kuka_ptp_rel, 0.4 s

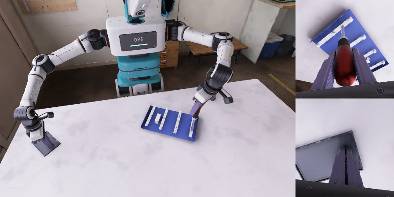R joints 60 69 -73 67 -95 76 -111, 453 -560 15, 0 0 -100, 95 30 0, 2. L joints 96 34 -93 67 -72 99 65, 520 218 197, -23 -14 -96, 51 -86 0, 34. Torso joints 345. Base. Camera 1037 -87 801, -73 10 -68, 17 98 -4

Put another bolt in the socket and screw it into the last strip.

R: PTP_REL {A1 1.39, A2 0.95, A3 0.57, A4 2.04, A5 -0.30, A6 2.12, A7 1.12}
R: GRIP(0.3)
L: PTP_REL {A1 -0.06, A2 0.04, A3 0.00, A4 0.02, A5 -0.03, A6 -0.07, A7 -0.04}
L: GRIP(24.5)
